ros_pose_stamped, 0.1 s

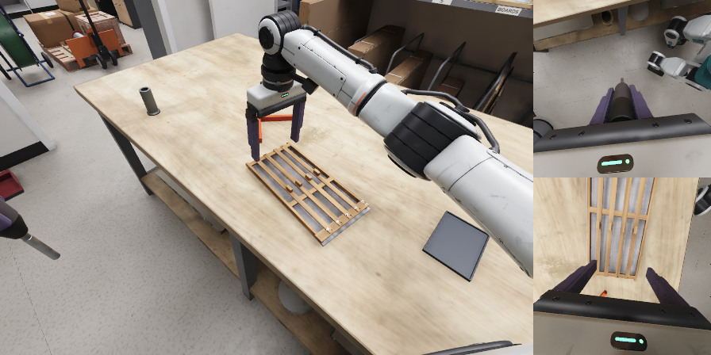R 608 -114 103, 0 -1 -100, -44 90 -1, 116. L 365 298 257, 0 0 -100, -82 -58 0, 36. Base. Camera 148 -12 501, 66 -11 -74, -16 -99 0
right_pose: {position: {x: 0.6079, y: -0.1137, z: 0.1035}, orientation: {x: -0.227, y: 0.974, z: -0.003, w: 0.000}}
right_gripper: {position: 0.1159}
left_pose: {position: {x: 0.3654, y: 0.2980, z: 0.2570}, orientation: {x: -0.888, y: 0.459, z: 0.000, w: 0.000}}
left_gripper: {position: 0.0359}
base: {forward: 0.0000, left: 0.0000, turn_left: 0.000}

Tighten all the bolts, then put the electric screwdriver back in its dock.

right_pose: {position: {x: 0.6049, y: -0.1285, z: 0.1034}, orientation: {x: -0.216, y: 0.976, z: -0.003, w: 0.000}}
right_gripper: {position: 0.1123}
left_pose: {position: {x: 0.3726, y: 0.2885, z: 0.2584}, orientation: {x: -0.883, y: 0.469, z: 0.000, w: 0.001}}
left_gripper: {position: 0.0264}
base: {forward: 0.0000, left: 0.0000, turn_left: 0.078}
